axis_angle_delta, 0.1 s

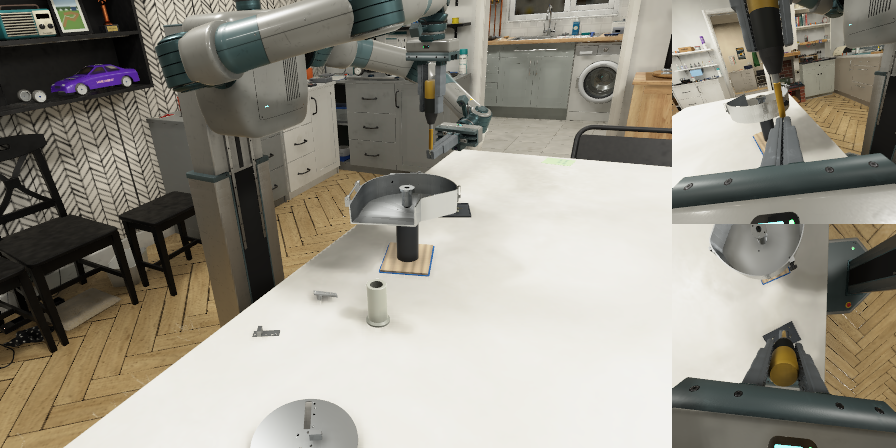R 457 210 326, 0 1 -100, -98 22 1, 36. L 458 219 199, -17 -97 -16, -98 18 0, 1. Base. Camera 925 -927 563, -52 74 -42, 83 55 -8

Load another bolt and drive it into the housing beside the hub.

right position: 0.0 0.0 -0.1; rotation: 0.24 -0.36 0.90 0.2; gripper: 0.0
left position: 0.0 0.0 0.1; rotation: -0.99 0.12 0.02 0.3; gripper: 0.0
base: 0.0 0.0 0.0
